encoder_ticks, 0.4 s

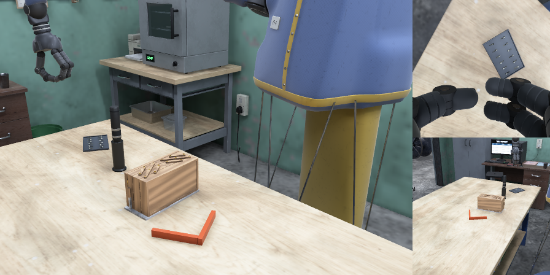R joints 114 43 -128 77 -77 32 -19, 842 -463 245, -14 13 -98, -74 65 19, 7, tips 0 -15 158, 15 14 160, -15 14 160. Torso joints 702. Base. Camera 939 1100 593, -39 -85 -37, -91 41 0
3345,2540,586,2923,1176,2408,1830,7,0,-15,158,15,14,160,-15,14,160,702,0,0,2048

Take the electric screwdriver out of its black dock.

3358,2547,609,2978,1170,2384,1880,48,0,-36,159,15,34,160,-15,34,160,702,0,0,2048
